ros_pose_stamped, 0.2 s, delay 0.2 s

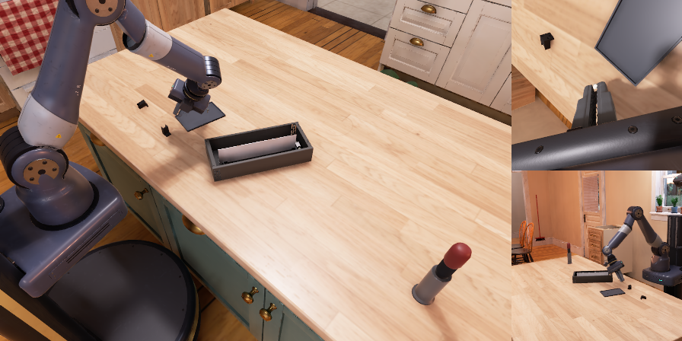R 482 -17 74, -3 60 -80, 43 -72 -55, 5. Base. Camera -132 -682 748, 58 35 -74, 53 -85 0
pose: {position: {x: 0.4822, y: -0.0166, z: 0.0744}, orientation: {x: -0.926, y: -0.211, z: -0.057, w: 0.309}}
gripper: {position: 0.0053}
base: {forward: 0.0000, left: 0.0000, turn_left: 0.000}

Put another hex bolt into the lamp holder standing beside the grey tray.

pose: {position: {x: 0.4512, y: -0.0131, z: 0.0716}, orientation: {x: -0.849, y: -0.455, z: -0.162, w: 0.216}}
gripper: {position: 0.0060}
base: {forward: 0.0000, left: 0.0001, turn_left: 0.000}
